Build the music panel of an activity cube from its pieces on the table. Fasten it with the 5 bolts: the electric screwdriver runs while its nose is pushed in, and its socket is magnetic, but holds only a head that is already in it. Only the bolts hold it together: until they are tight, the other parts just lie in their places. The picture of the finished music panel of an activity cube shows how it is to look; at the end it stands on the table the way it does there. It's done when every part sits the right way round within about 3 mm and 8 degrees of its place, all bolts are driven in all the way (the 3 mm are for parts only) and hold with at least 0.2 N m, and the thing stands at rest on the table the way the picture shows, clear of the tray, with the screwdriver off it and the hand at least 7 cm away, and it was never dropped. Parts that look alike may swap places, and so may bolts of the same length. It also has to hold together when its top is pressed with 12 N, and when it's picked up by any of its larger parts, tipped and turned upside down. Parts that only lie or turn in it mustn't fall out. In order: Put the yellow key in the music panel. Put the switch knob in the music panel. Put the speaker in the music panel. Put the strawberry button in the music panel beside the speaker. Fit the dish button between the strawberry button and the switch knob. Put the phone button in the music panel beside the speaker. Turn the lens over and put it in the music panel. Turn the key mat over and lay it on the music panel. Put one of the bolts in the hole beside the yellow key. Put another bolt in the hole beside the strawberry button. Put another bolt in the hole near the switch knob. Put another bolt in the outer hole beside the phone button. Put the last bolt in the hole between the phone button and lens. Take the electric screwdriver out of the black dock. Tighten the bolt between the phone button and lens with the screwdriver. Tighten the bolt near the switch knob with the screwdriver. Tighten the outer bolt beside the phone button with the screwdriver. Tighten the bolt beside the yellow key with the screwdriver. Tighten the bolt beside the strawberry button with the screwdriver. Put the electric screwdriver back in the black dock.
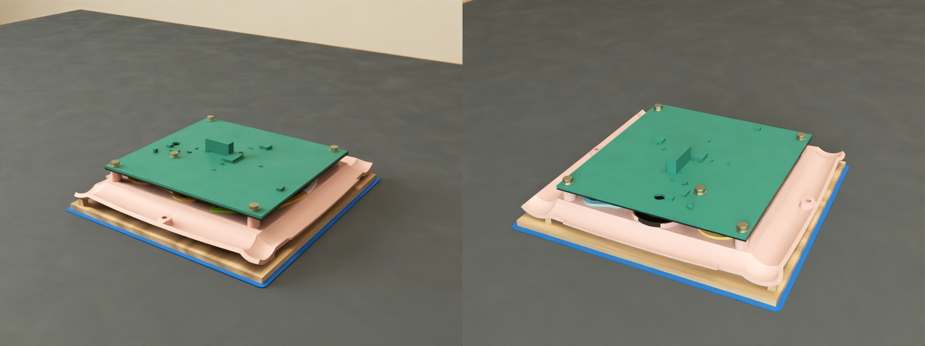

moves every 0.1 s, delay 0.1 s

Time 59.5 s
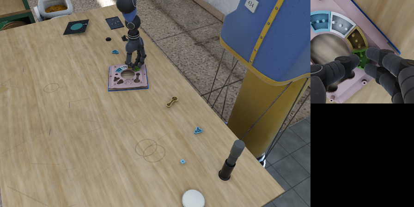C548 R473719519500600500568500574008t500484677i515515679m485514679e482582614

hold
hold
R501499500
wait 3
Re522555522
hold
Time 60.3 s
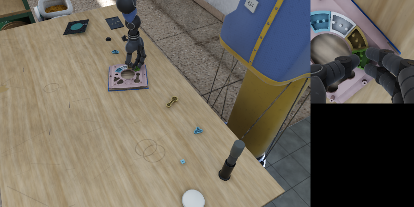C548 R473719519500600500568500574007t500485677i515515679m485515679e482582614

hold
R501501499500500500500
hold
hold
hold
hold
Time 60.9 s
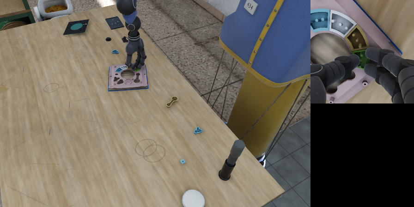C548 R473721519500600500568500574007t500484677i515515679m485514679e483587615

hold
R501500499
R501501499
R501502500
R501503500
R501499500
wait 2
R501499499
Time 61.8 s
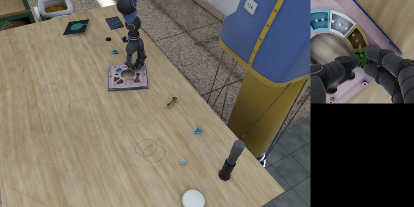C548 R473721519500600500568500574007t500484677i515514679m485514679e483587615

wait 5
Rt500506498i500495498m500495498
Rt500501499i500500499m500500499
Rt500495499i500505499m500505499
Rt500493500i500506500m500507500
Rt500492500i500506500m500507500
Rt500496500m500504500
Rm500501500
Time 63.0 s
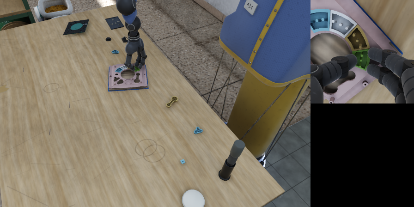C548 R473721519500600500568500574018t500479676i515519678m485520678e483587615

hold
R501497500
R502493501
R502489500
R501485500
R501483500
